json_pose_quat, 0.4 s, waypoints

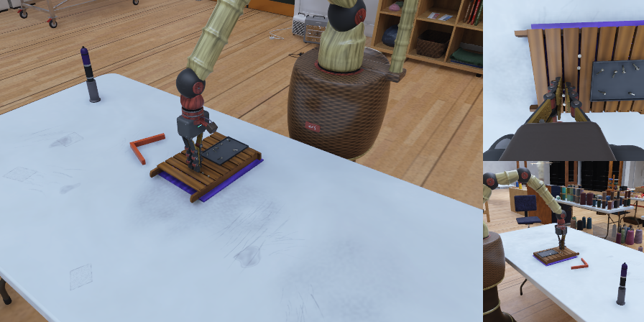R 646 -182 61, 1 0 -100, -100 7 -1, 6. Base. Camera 1427 565 828, -66 -48 -58, -59 81 0
{"arm": {"position": [0.646, -0.182, 0.061], "rotation": [0.001, -0.683, 0.730, -0.004], "gripper": 0.006}, "base": [0.000, 0.000, 0.000]}

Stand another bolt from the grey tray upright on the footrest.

{"arm": {"position": [0.645, -0.182, 0.058], "gripper": 0.009}}
